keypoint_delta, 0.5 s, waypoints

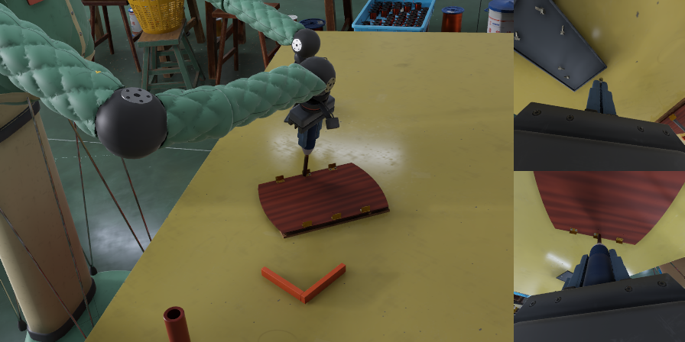R 66 732 1287, -9 94 33, -76 15 -63, 36. L 74 843 1663, -9 98 -18, 32 -14 -94, 2. Camera 1655, -5 54 84, 100 9 0

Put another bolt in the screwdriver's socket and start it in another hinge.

R505496484470500488525491533 L512497495487486463469479435
